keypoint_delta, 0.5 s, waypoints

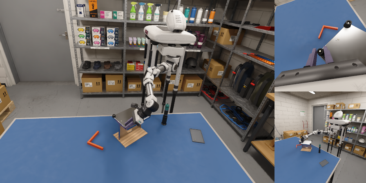R -22 730 803, -70 71 -9, -12 0 99, 24. Base. Camera 1700, 3 50 87, 100 -7 0

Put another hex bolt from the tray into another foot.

R497501497500500506501500497 B500500500
